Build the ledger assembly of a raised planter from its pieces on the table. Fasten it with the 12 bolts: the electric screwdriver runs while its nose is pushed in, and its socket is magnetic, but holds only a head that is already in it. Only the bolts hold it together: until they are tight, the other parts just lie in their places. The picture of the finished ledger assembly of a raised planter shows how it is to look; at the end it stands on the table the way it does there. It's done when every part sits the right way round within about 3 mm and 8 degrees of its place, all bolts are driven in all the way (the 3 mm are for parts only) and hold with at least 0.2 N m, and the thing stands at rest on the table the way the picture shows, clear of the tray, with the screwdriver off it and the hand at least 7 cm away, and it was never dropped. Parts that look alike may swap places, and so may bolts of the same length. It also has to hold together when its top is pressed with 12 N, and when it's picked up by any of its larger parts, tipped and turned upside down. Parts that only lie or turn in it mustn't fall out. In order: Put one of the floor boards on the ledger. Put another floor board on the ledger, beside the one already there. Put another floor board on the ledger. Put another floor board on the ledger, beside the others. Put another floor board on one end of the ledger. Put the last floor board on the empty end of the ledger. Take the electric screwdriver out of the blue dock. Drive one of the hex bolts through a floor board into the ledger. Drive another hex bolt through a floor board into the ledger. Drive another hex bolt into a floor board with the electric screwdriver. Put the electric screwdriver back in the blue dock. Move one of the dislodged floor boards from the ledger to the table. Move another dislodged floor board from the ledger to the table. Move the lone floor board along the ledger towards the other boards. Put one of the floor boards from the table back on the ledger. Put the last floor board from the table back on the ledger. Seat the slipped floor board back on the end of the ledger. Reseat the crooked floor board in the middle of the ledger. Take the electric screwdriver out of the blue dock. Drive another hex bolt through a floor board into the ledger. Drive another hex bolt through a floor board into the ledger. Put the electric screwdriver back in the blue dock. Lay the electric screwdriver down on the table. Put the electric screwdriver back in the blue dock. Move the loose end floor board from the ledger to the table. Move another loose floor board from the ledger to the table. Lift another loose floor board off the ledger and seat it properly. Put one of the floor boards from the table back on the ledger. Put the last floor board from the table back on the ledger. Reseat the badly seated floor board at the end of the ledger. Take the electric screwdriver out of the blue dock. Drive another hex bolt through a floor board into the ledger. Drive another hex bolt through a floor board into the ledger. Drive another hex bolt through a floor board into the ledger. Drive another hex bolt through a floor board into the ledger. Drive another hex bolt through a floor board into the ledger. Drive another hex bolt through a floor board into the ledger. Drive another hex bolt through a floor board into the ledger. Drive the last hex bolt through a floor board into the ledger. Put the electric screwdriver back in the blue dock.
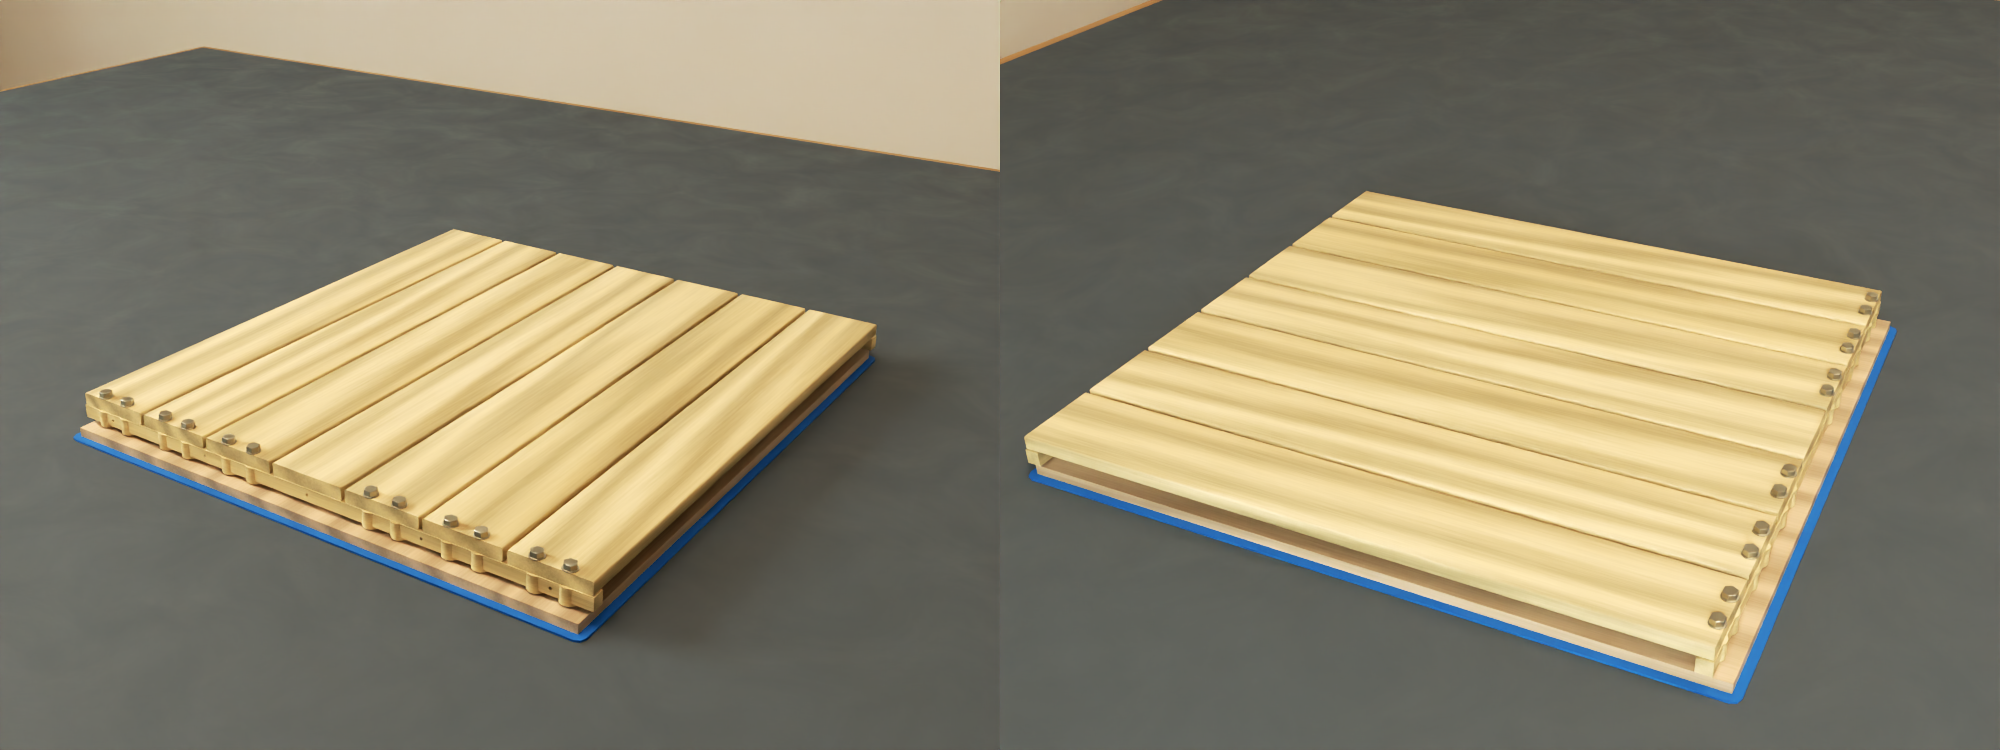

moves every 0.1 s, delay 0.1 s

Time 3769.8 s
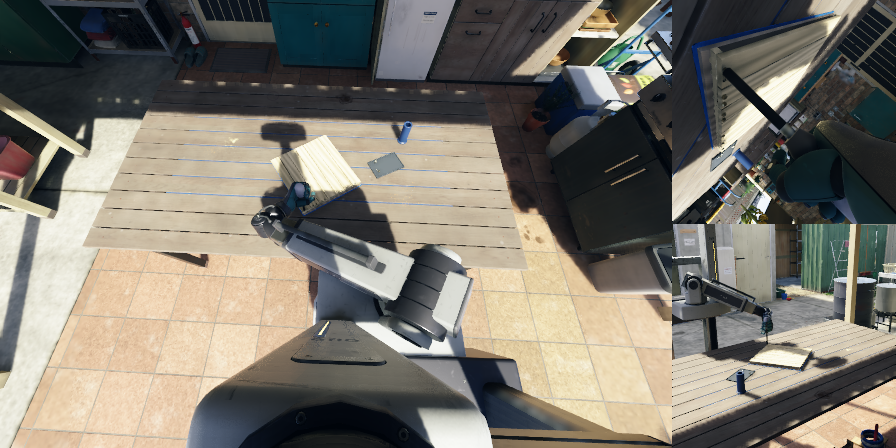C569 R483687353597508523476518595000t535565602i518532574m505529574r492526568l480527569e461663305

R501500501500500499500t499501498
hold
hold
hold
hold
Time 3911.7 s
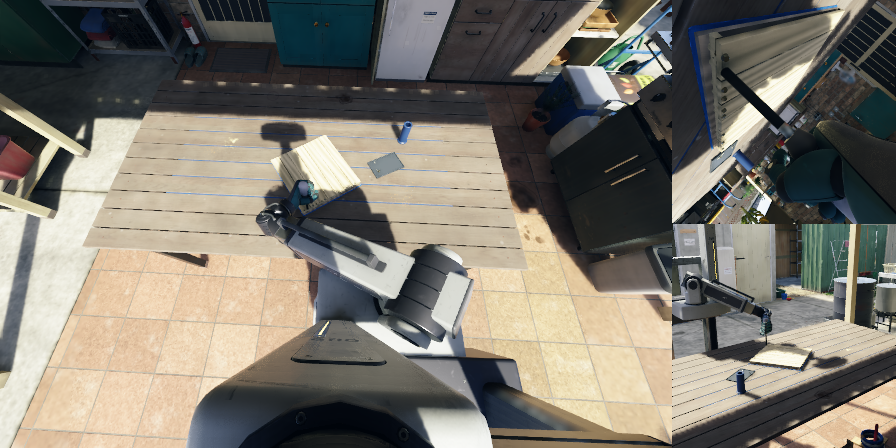C569 R486688355597508524475518595000t535566601i518532574m505529574r492526569l480528568e463663307

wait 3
Rt499503498
hold
R500500501
R500499501
R500498501
R499497501
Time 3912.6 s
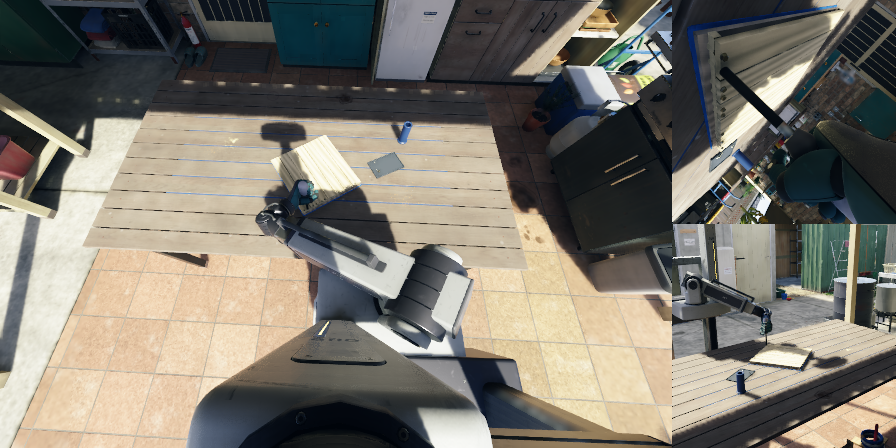C569 R485687355597508524475518595000t535565602i518532574m505529574r492526569l480528568e463663307

R499495501l501500479
R500494501r499500488l501500479
R501494500
R501494500
R501496501r500501488l502501479
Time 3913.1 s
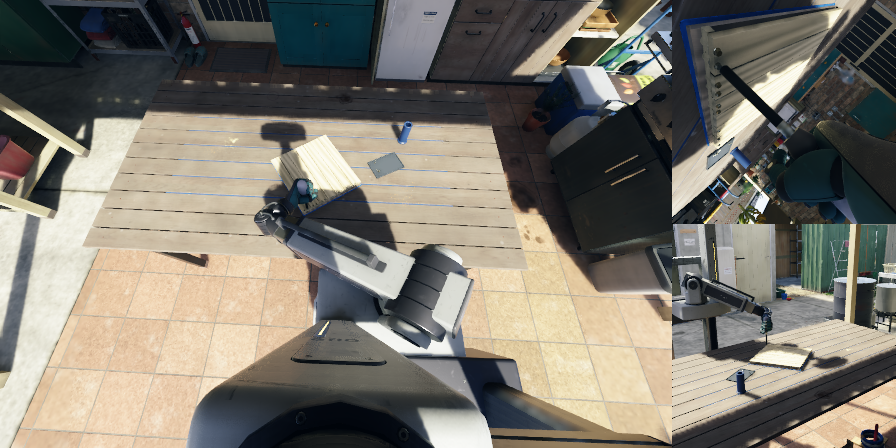C569 R485685355597507523476518595000t535566602i518532574m505529574r491526568l480527568e463661306

Rt498502499
hold
hold
Rt499502499
hold
hold
hold
hold
hold
hold
hold
hold
hold
hold
Rl502501479
Rr500502488
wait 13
Rr499502488
Rl501500479
hold
hold
hold
hold
Rl502501479
hold
hold
hold
hold
hold
Rt499501499r500502487
hold
R502499502499500501500
R505496508496499500500t499502499
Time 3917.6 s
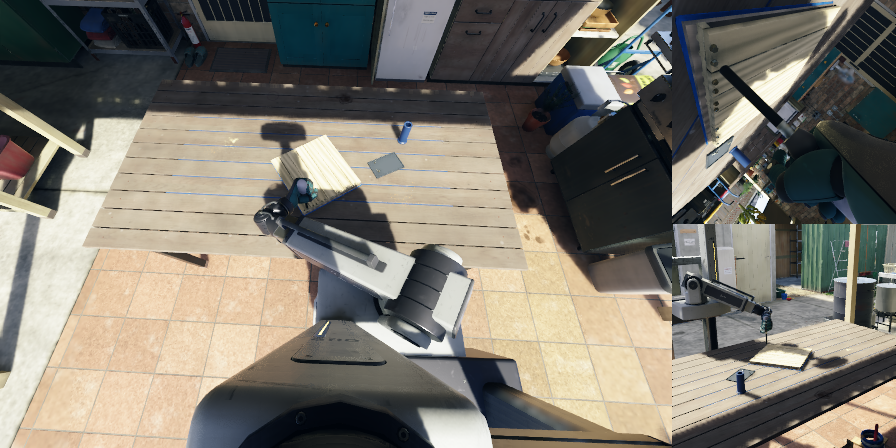C569 R486684356597507524475519595000t535565602i518532574m505529574r492526568l480528568e463660307

R509493515493499500500
R514492523490499499500
R518494530488498499500
R522496536487497499500
R524498540487497499500
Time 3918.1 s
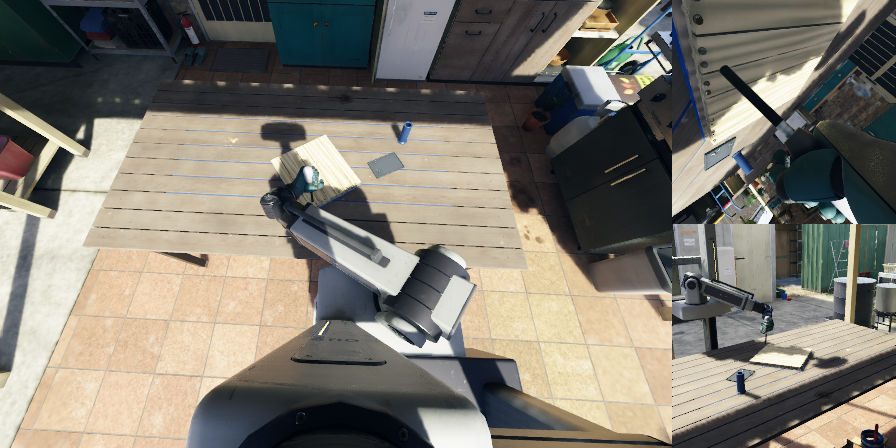C569 R493681368597509524474536590000t535565602i518532574m505529574r492526568l481528568e470653318

R526501542486497499500
R528504540486497499500
R530505540487497499500
R532506540487497499500
R533507539487497499500
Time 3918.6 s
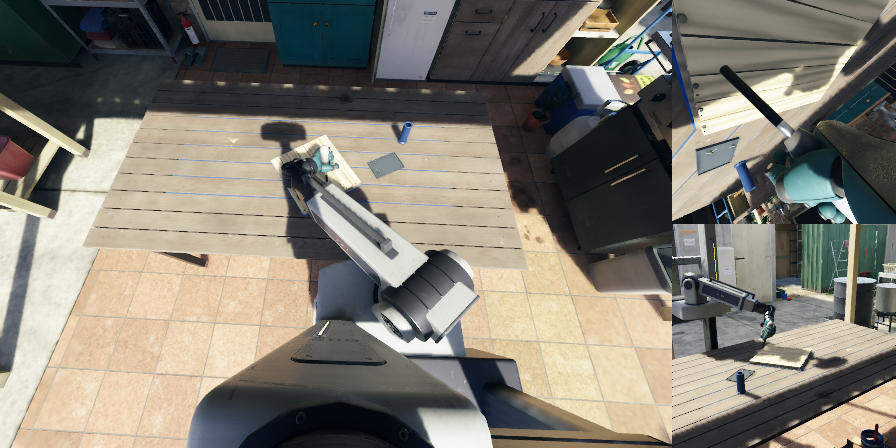C569 R508683390596512525473559576000t535565602i518532574m505529574r492526568l481528568e482650340

R533509538487497499500
R532510537487497499500
R531511537487497499500
R531512535487497500500
R533513534486497500500
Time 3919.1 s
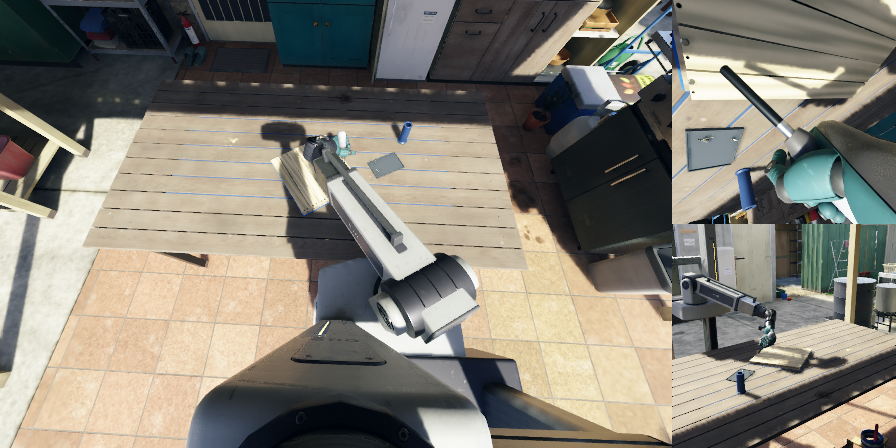C569 R525689410595515526472576559000t535565602i518532574m505529574r492526568l481528568e495651362

R534512532486497499500
R534512531487497499500
R535514529487497499500
R536516528486497499500
R534518525486497499500t499503499
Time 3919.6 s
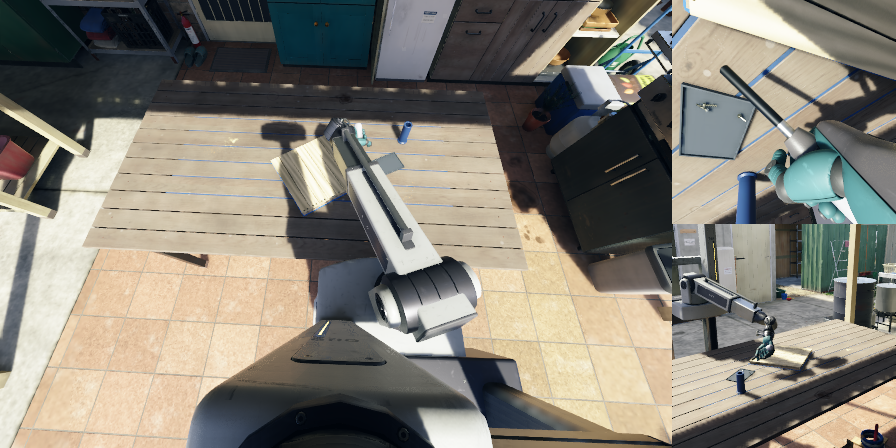C569 R544697426595518526473590536000t535565602i518532574m505529574r492526568l480528568e510654384

R531519521487498499500
R525521516488498499500
R518521512489498500500
R511518508492499500500
R507514505496499500500
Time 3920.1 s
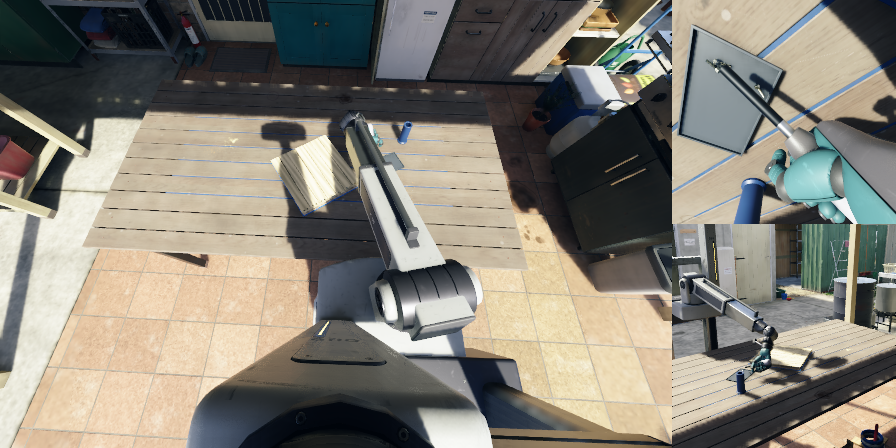C569 R555708435594521525475596515000t535565602i518532574m505529574r492526568l481528568e519662398

R504508502
hold
R500499500
hold
R500499501499500501500t499502498
hold
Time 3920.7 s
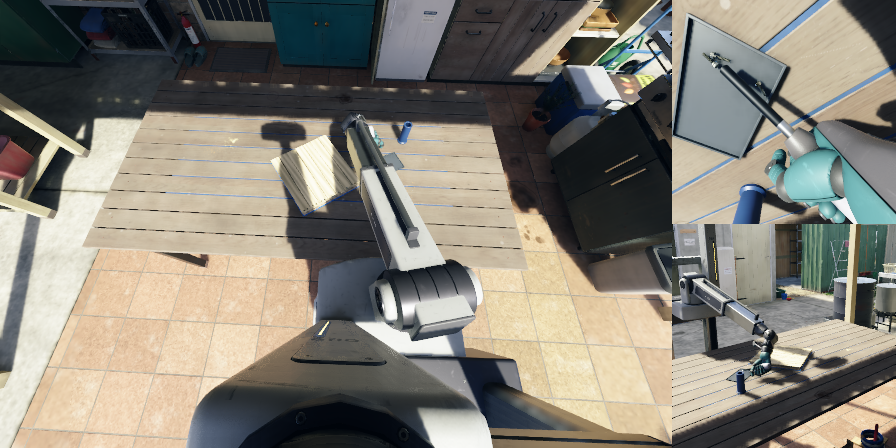C569 R556710435594521526475596514000t535565602i518532574m505529574r492526568l481528568e519664399

hold
hold
hold
Rt498502500
hold
hold
Rt499502499
hold
hold
R501500500
hold
hold
hold
hold
hold
hold
Rt499502498
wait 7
Rt499502500
Rr499501488
hold
hold
hold
hold
hold
Rt498502498
hold
hold
Rr500502488
R501499500t499502499
R500498500l501500479
R501496500500500501500
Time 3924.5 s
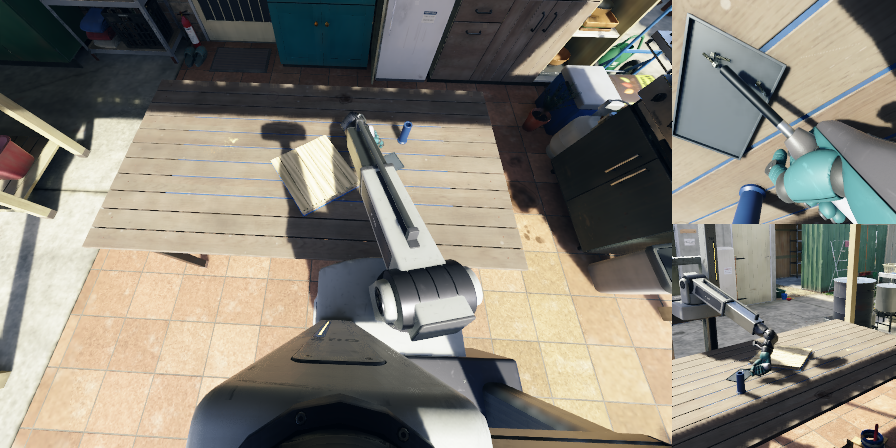C569 R556710435594521526475596513000t535565601i518532574m505529574r492526568l480527568e519664399

R503496498499497503500
R506497496499495505500
R507501495499494505500l502501479
R505504496499495504500
R503503498t499502500
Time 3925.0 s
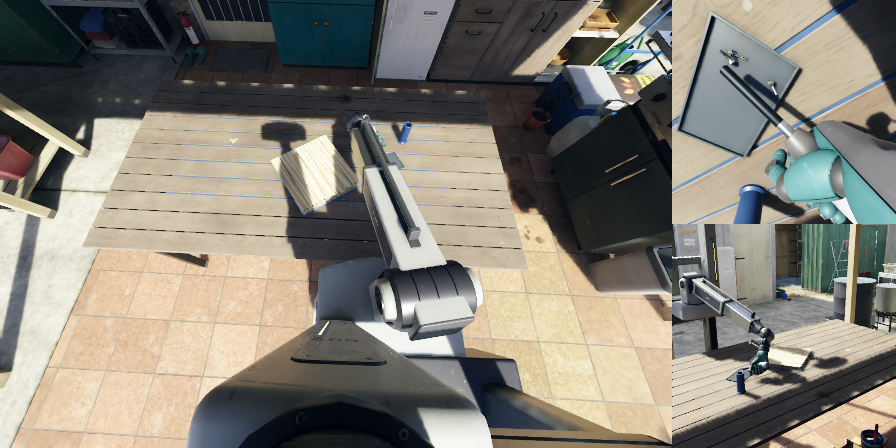C569 R558710434591527533468594510000t535565601i518532574m505529574r492526568l480527568e524662395

hold
R501499501500500501500
hold
hold
Rt499502498
hold
Rl502501479
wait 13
Rr500501487
hold
hold
hold
hold
hold
hold
hold
hold
Rr500502488
hold
R501501500l501500480
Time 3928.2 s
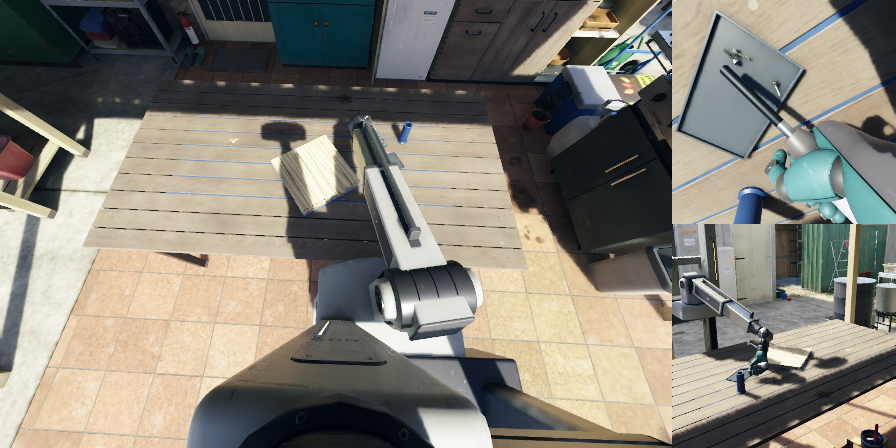C569 R558710434590528533468594510000t535565601i518532574m505529574r492526568l481527568e525661395

R501502499
R501504499
R501505500t499502499
R501505500
R501503500
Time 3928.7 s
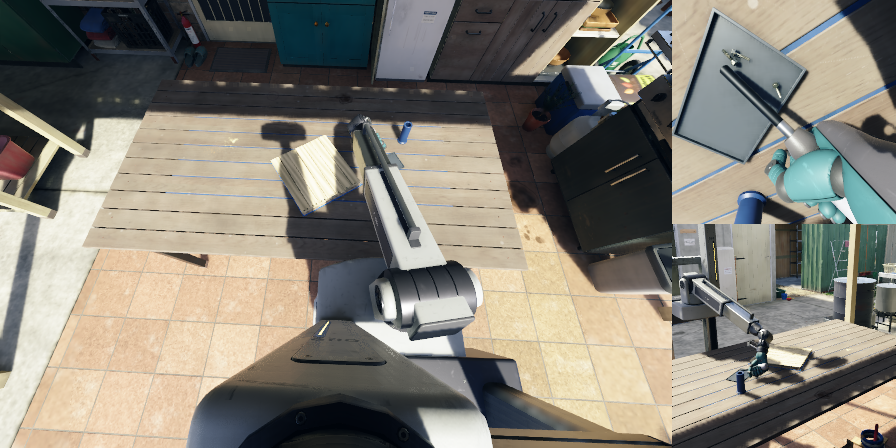C569 R559713434590528533468594510000t535565601i518532574m505529574r492526568l480527568e525663395

R501502500l502501479
hold
R500501500
R500501500
hold
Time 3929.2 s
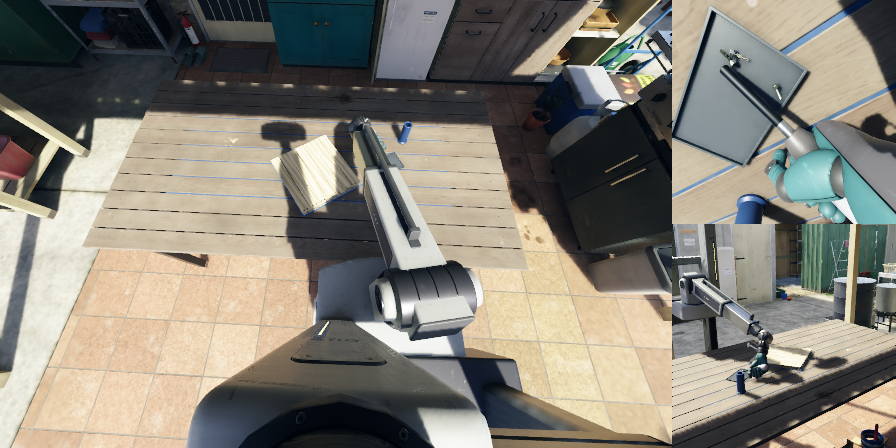C569 R559714433590528533468594510000t535565601i518532574m505529574r492526568l481527568e525664395

R501501500
hold
R501501500r499501488
hold
R501501501
R500502501
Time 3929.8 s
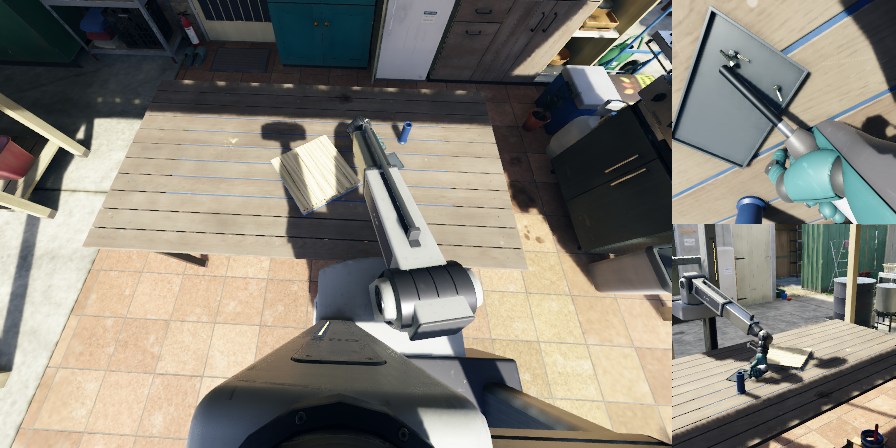C569 R559714434590528533467594509000t535565601i518532574m505529574r491526568l480527568e525665395

hold
R501500500500500500500t499503499
hold
hold
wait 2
Rt498503498r500502488
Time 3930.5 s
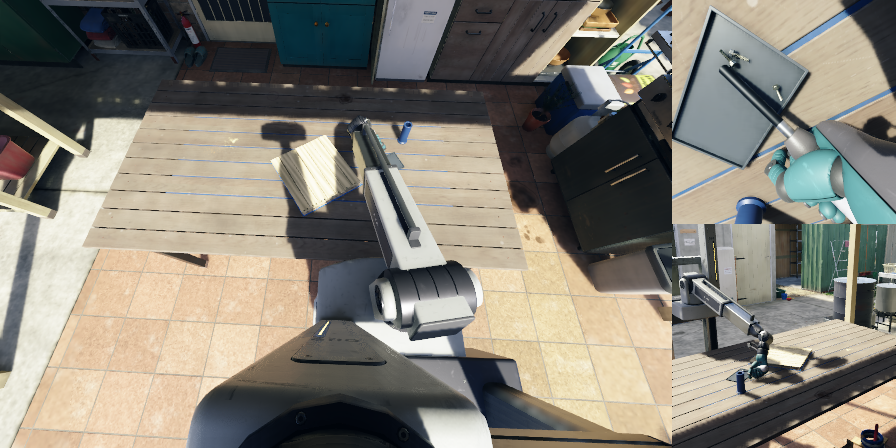C569 R559714434590528532468594508000t535565602i518532574m505529574r492526568l481528568e525665395

hold
hold
hold
hold
Rl502501480
hold
hold
hold
hold
hold
hold
hold
Rt499502499
hold
hold
hold
hold
Rl501500480
hold
hold
hold
Rl502501480
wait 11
R500499501501500501500
R500498501
R501497500
R500498500r500501488
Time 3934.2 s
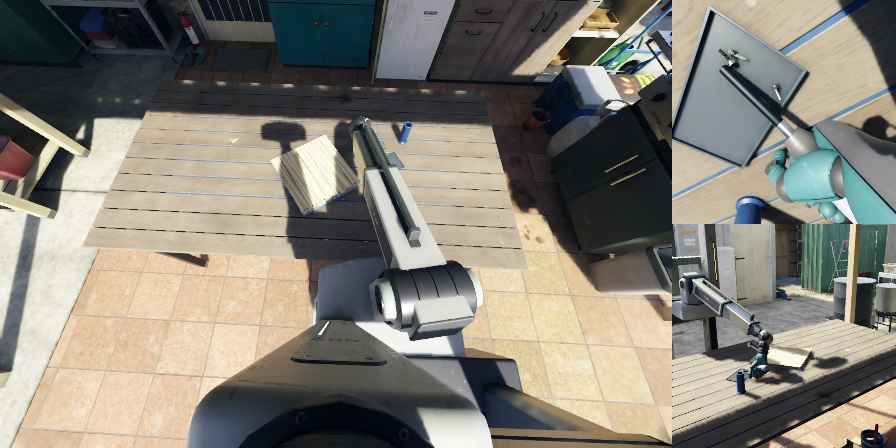C569 R559714434590528533467594509000t535565602i518532574m505529574r492526568l481527568e525664395

R498499500
R497500501
R498500501
R498499500
hold
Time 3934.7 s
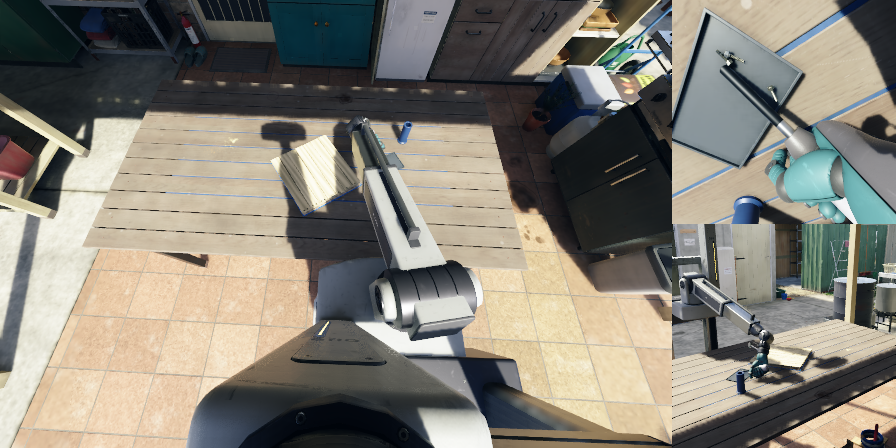C569 R557714434590528533467594509000t535565602i518532574m505529574r492526568l481527568e524664395

hold
hold
hold
hold
hold
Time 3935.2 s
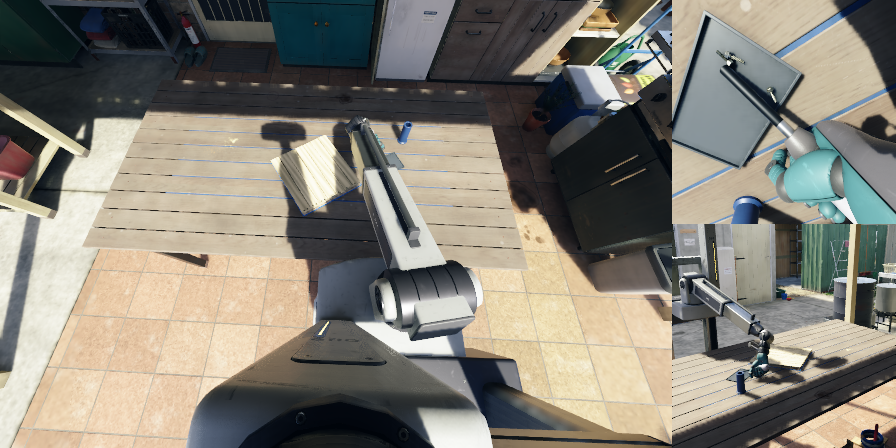C569 R557714434590528533467594509000t535565602i518532574m505529574r492526568l481527568e523664395

hold
hold
Rr499501488
Rt499503499
hold
hold
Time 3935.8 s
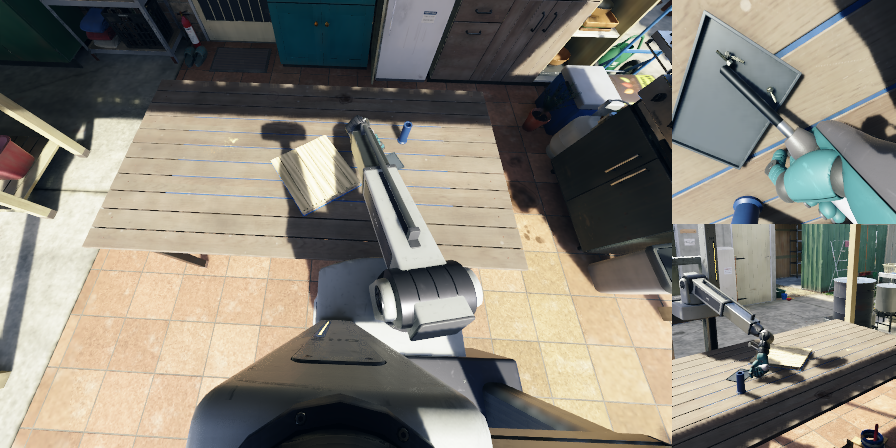C569 R557714434590528533467594509000t535565602i518532574m505529574r491526568l480527568e523664395

hold
hold
hold
Rt499503498
Rr500502488
hold
hold
hold
Rt499502498
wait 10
Rt499502500
hold
hold
Rt499502499
hold
hold
R499500500
R498500499
R498500499
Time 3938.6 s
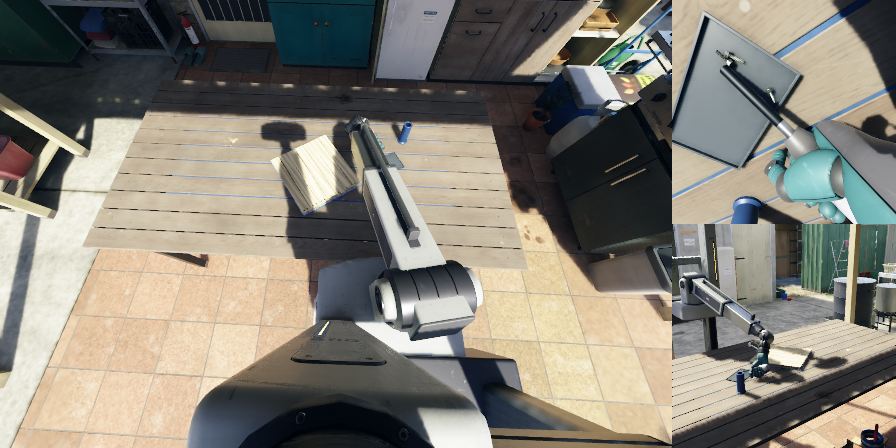C569 R556714433590528533467594509000t536565602i518532574m505529574r492526568l480527568e523664395

Rt498502498
R500499500
hold
Rl501500480
Rt499502499
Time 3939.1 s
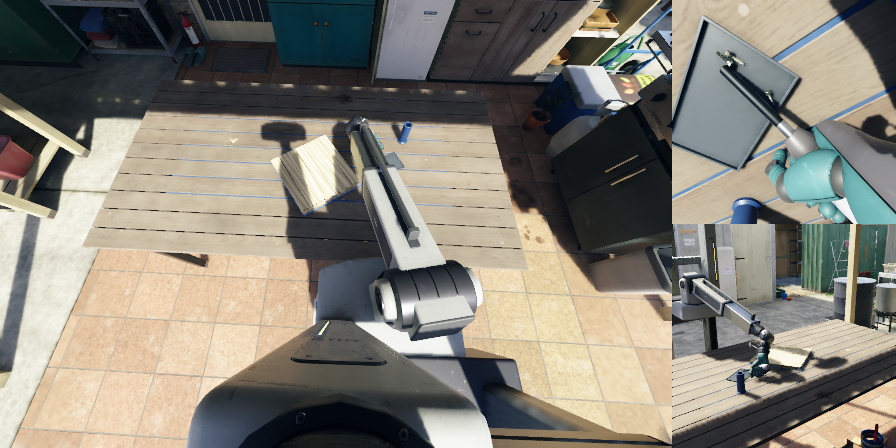C569 R556714433590528533467594509000t535565602i518532574m505529574r492526568l480527568e523664395

hold
hold
Rl502501480
hold
hold
Rt499502500
hold
Rr500501487
hold
hold
Rt499502498
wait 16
Rt499502500
Rr499502488
hold
hold
hold
Rt498503498
hold
Rr500501488
hold
Rl502501480
hold
hold
hold
hold
R500499500
hold
hold
hold
hold
Rt499502498
hold
hold
hold
Rt499502499
hold
Rr500502488
hold
hold
hold
hold
Rt499502500
hold
hold
hold
hold
Rt499502498
Rl501500480
hold
hold
hold
Rl502501480
hold
R500500500
R499500500
hold
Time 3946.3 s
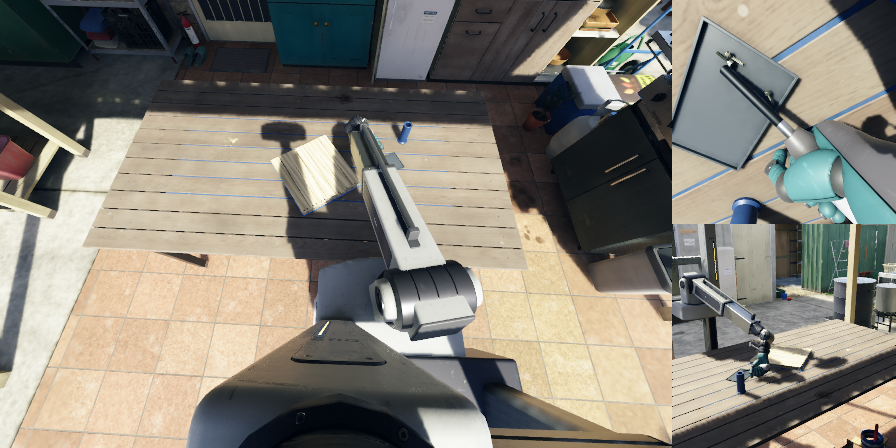C569 R556714433590528533467594509000t535565601i518532574m505529574r492526568l481528568e522664395

Rr499501487
hold
hold
Rt499502500
hold
hold
hold
hold
Rr500502488
Rt498503498
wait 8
Rt499502498
hold
hold
hold
hold
hold
hold
hold
Rt499502500
hold
hold
Rt499502499
hold
hold
hold
hold
hold
hold
hold
Rt499502498
hold
hold
Rr500501487
hold
hold
R501498500
R502495500
R502492500t499502500
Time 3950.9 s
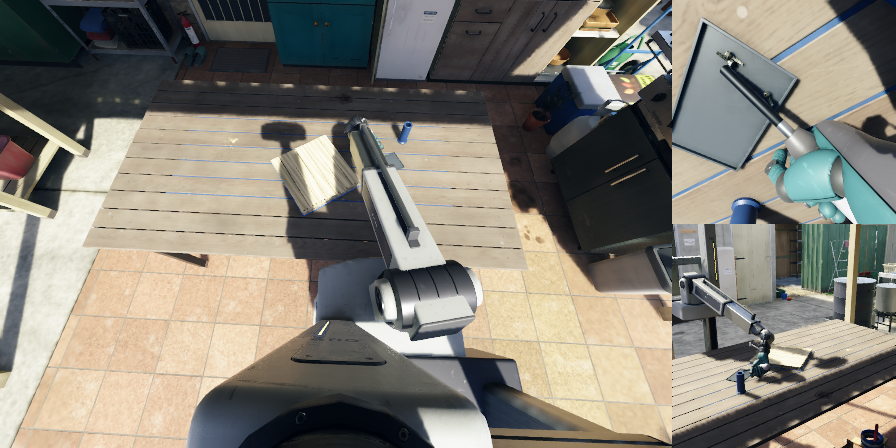C569 R556713433590528533467594509000t535566601i518532574m505529574r492526568l480527568e522663395

R498491501501499499500
R494491502501499498500
R492494503501499497500
R491499503502499496500
R494501502
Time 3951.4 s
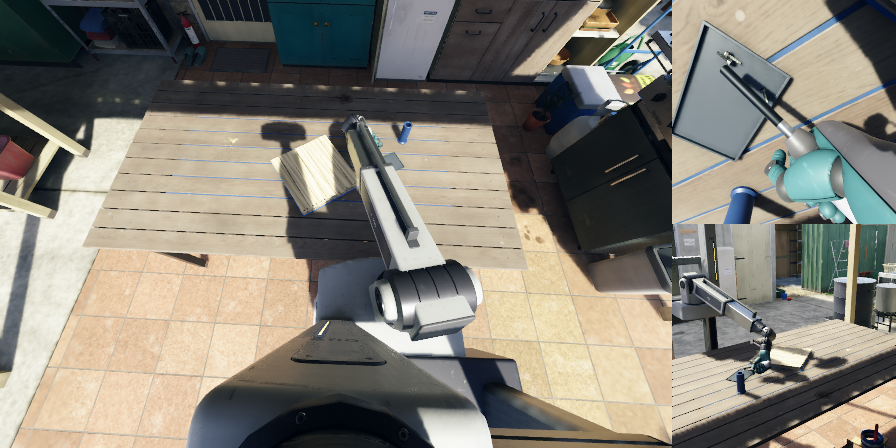C569 R553710434591523535472595511000t536565602i518532574m505529574r492526568l480527568e518663394

R498500501
hold
Rt498502498
hold
hold
hold
Rt499502499
Rr500502488
hold
hold
Rr499501488
hold
Rt499502500
Rl501501480
hold
hold
hold
hold
Rt499503498r500502488
hold
Rl502501480
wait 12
Rt498502498
hold
hold
hold
Rt499502499
R501502501
R502504501
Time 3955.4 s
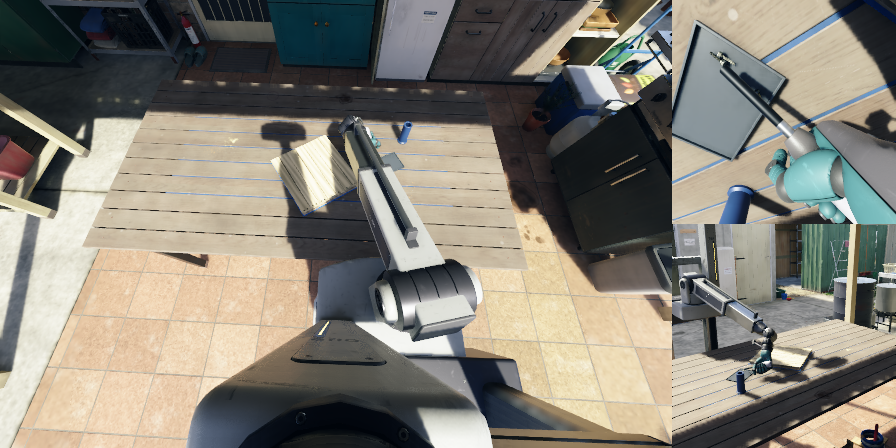C569 R552710435591522535473596512000t535566601i518532574m505529574r492526568l480527568e517663394

R502504501
R502504501t499502500
R501503501
R501502501
Rt499502499
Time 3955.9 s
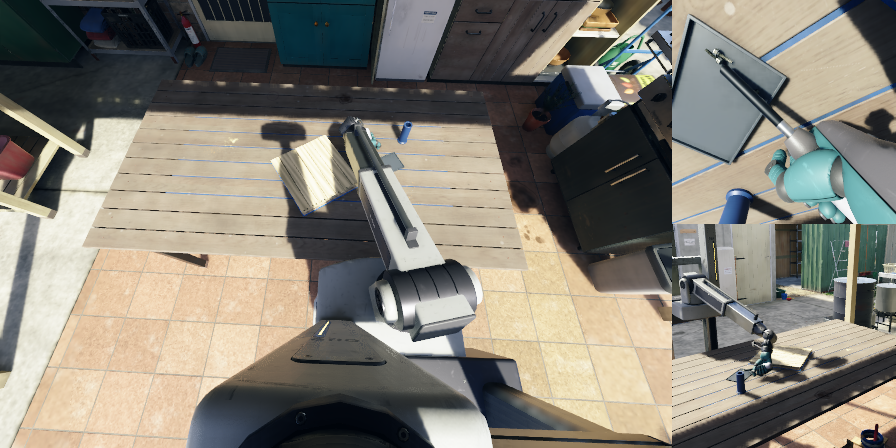C569 R553712435591522535473596512000t535565602i518532574m505529574r492526568l480527568e518665395

R501501500
R501501500
R501501500
R501501499
Rt499502498
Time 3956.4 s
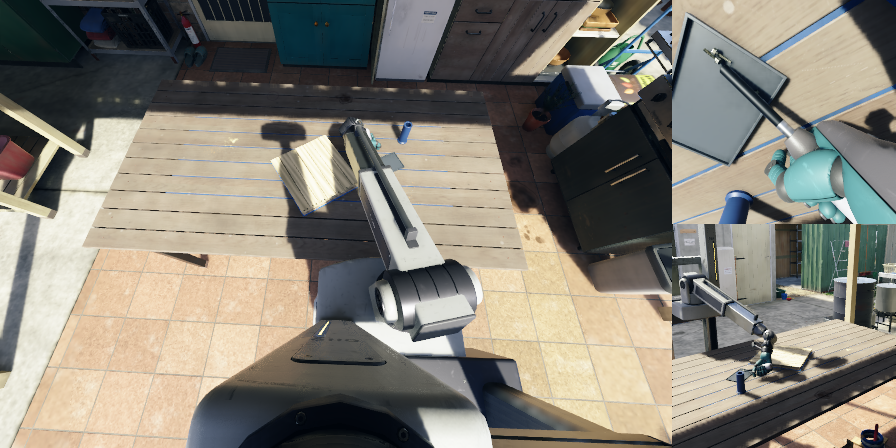C569 R553713435591522535473596511000t535565602i518532574m505529574r492526568l480527568e518666395

R500501500
R500501500500500500500
R500501500
R500501500
R501502500
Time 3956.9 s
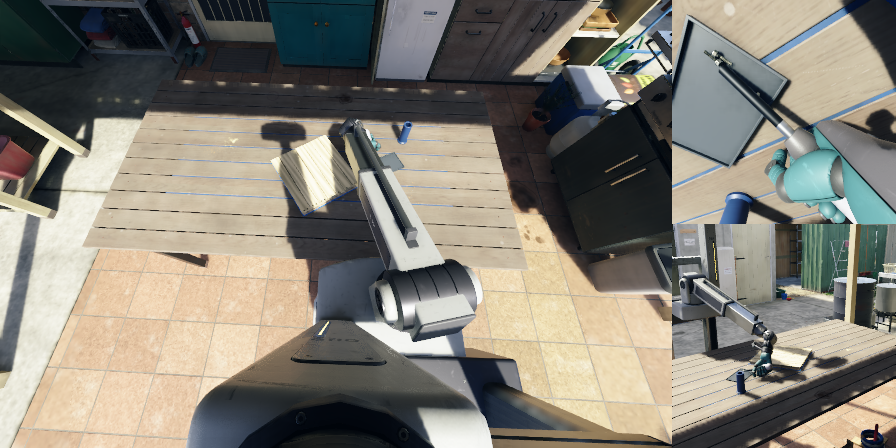C569 R552713435591521535473596511000t535565601i518532574m505529574r492526568l480527568e518666395

R501502501
R501499501500500500500r500501488
Rt499503499
hold
hold
R500500500501500501500
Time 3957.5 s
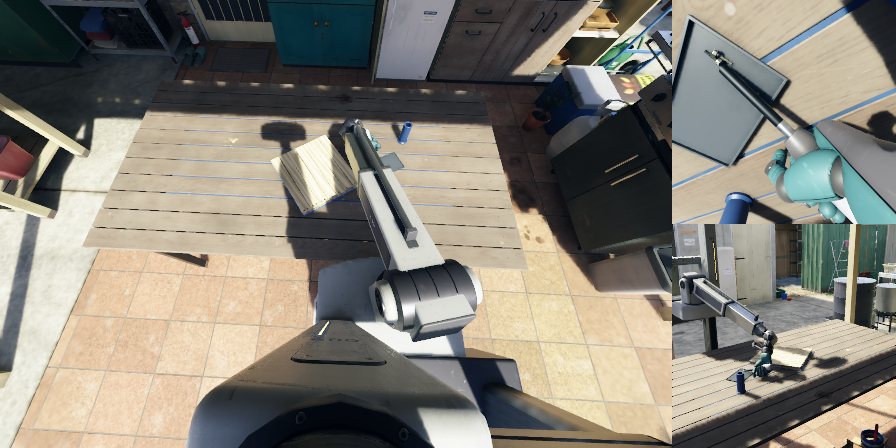C569 R553713435591521535473596510000t535565602i518532574m505529574r492526568l481528568e518666395

hold
R501500500
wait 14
Rt498503498
hold
hold
hold
hold
Rt499503499r499501488
hold
hold
hold
hold
hold
hold
hold
Rr500502488
Rt499503498
R501499501
R501498501
R500498501
R499498500
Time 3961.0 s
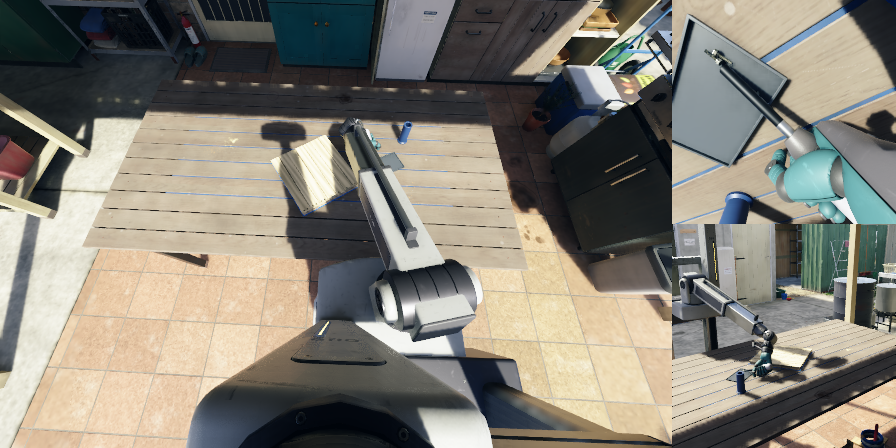C569 R553713435591522535473596511000t535565602i518532574m505529574r492526568l480527568e518666395

R499499500
R500500500
R500500500
R499500500
hold
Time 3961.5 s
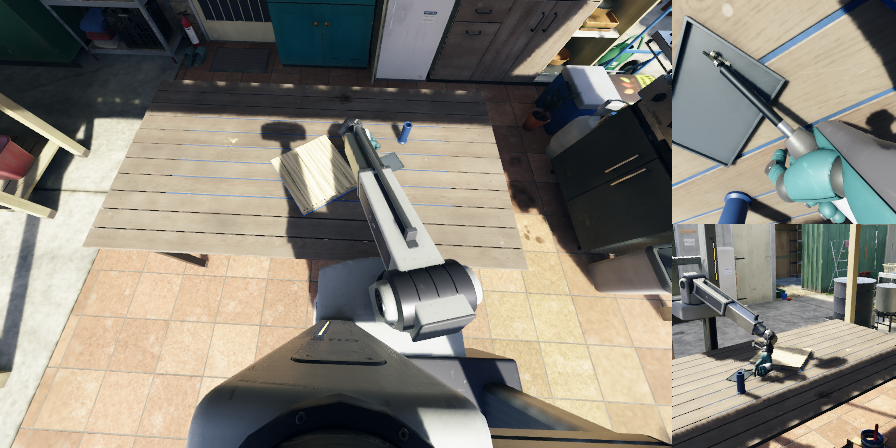C569 R552713435591521535473596511000t535565602i518532574m505529574r492526568l480527568e517666395

R500500499
R500499499
R499499499
hold
Rr500501488
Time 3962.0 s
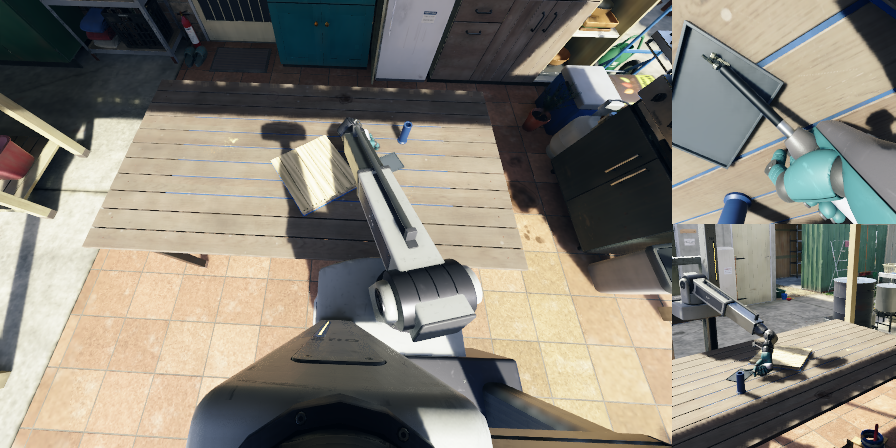C569 R551713434591521535473596511000t535565602i518532574m505529574r492526568l480527568e516666394

R501500501
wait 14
Rt498502498
hold
hold
hold
Rt499502499
hold
hold
Rt499502500r499501488
hold
hold
hold
hold
hold
hold
hold
Rr500502488
hold
Rt499503498
hold
hold
hold
hold
hold
hold
hold
hold
R502499501
R503498501
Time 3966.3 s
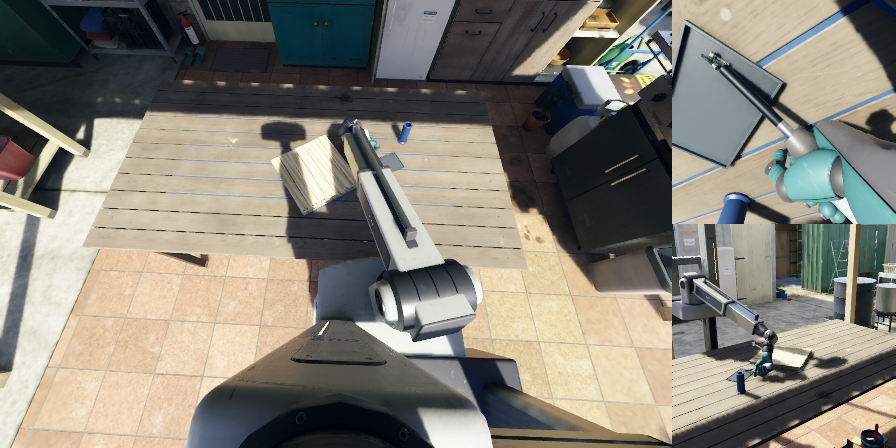C569 R551713435591521535473596511000t535565602i518532574m505529574r492526568l480527568e517666395

R503497501
R501495500
R499493501501502498500
R498491502502503495500
R499494502502502495500
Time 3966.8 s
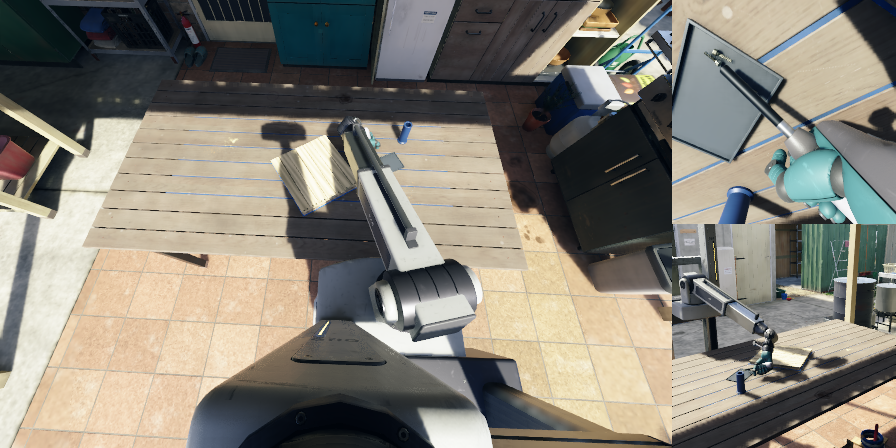C569 R551709435593516533478597514000t535565602i518532574m505529574r492526568l480527568e515665395

hold
Rr500501488
hold
R501499500t499502499
hold
hold
hold
hold
Rl501501481
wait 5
Rl502501480
hold
hold
hold
hold
R501501499499500501500
R501503499
R502504499499500502500
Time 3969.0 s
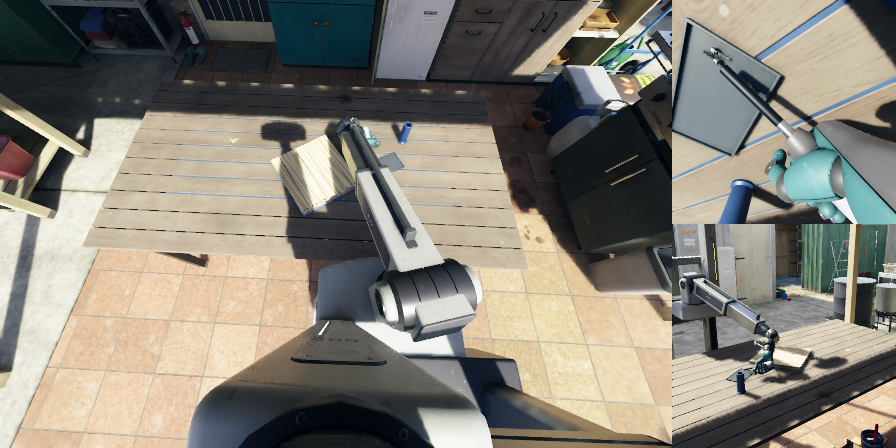C569 R551709435593515533479597514000t535565602i518532574m505529574r492526568l481528568e514666395

R502504499
hold
R501500499500499501500
R501500500t498502499
R501501500
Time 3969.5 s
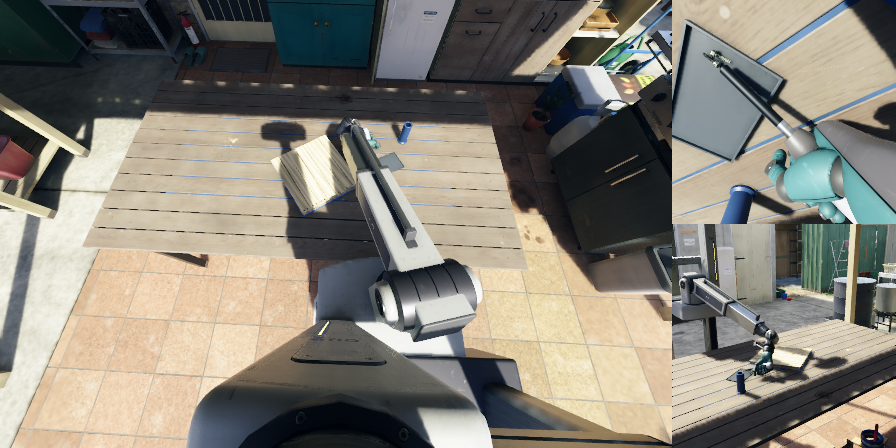C569 R552711434593517534478597513000t535565602i518532574m505529574r492526568l481528568e515666395

R501502501
R501502500
R501501500
R501501500
hold
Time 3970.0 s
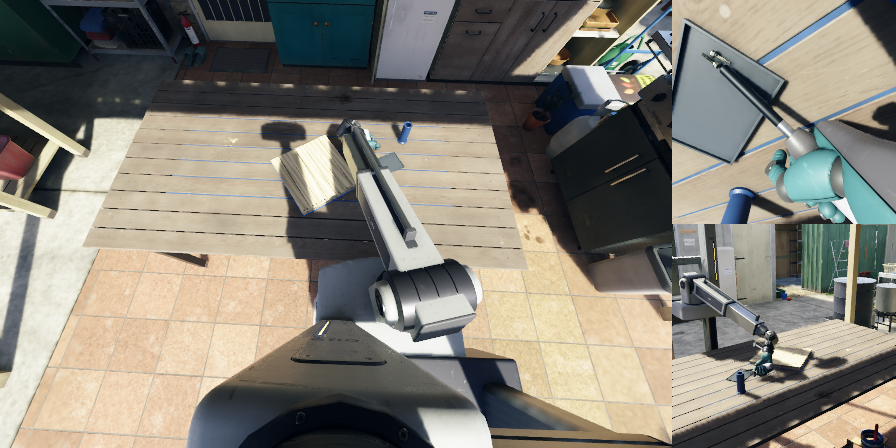C569 R552712434593517534478597513000t535565602i518532574m505529574r492526568l481528568e515667395

R502501501
R502501501t499502498
R502502500r499501488
R501502500
R501500500500500500500
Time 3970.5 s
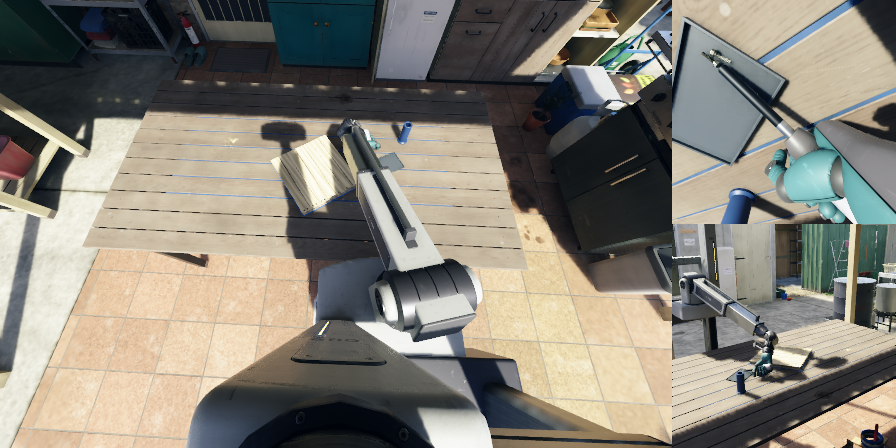C569 R552713434593517533478597512000t535565601i518532574m505529574r491526568l481528568e516668395

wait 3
Rt499502499
hold
Rr500502488
R500500501501500501500l501501481
Rt499503500
R501500500
hold
hold
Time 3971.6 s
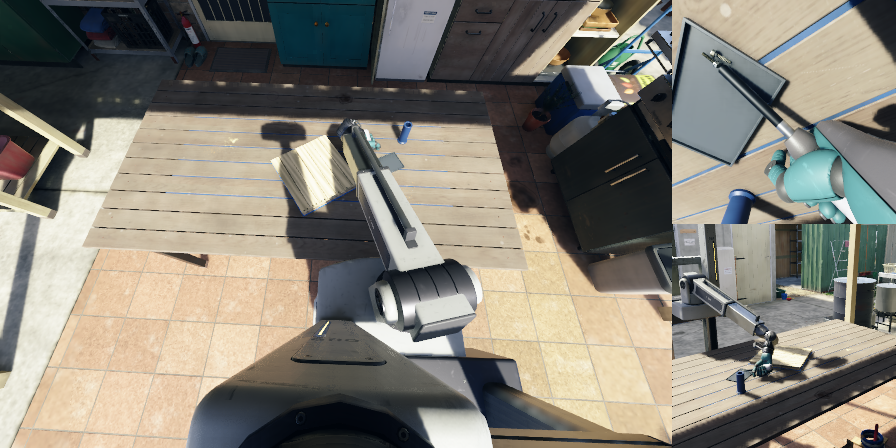C569 R552713434593517533478597512000t536565602i518532574m505529574r492526568l480527568e516668395

Rt499503498l502501480
hold
Rt499503497
hold
Rt499503498
Rt499503498
hold
hold
hold
hold
hold
hold
Rt499503499
hold
Rr500501488
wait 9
R501499500
R501499499502501499500
R502498498502502499500
R502499497t498503498
R502499496
